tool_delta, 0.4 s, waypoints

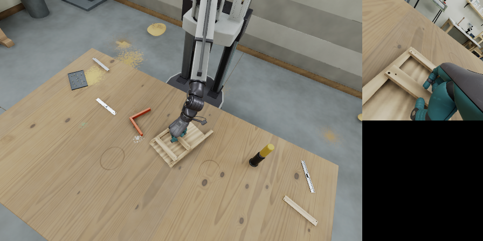R 55 927 478, 4 100 1, -74 3 -67, 6, tips 18 29 104, 18 66 106, 6 33 75, -8 29 68, -17 31 61. Base. Camera 943, 6 84 54, 100 -7 0

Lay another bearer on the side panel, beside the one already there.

R500500500500500500499t500500500i500500500m500500500r500500499l500500501 B500500500
